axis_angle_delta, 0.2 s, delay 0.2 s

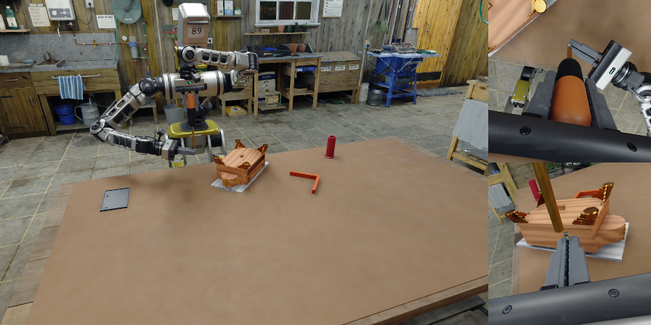R 408 -70 882, 26 95 -15, 97 -26 0, 2. L 406 -61 1073, 0 0 -100, 0 -100 0, 33. Base. Camera 1610 -195 1407, -86 25 -44, 29 96 0

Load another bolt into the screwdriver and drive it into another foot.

right position: 0.0 0.0 0.0; gripper: 0.0
left position: 0.4 0.1 -0.3; gripper: 0.0
base: 0.0 0.0 0.0
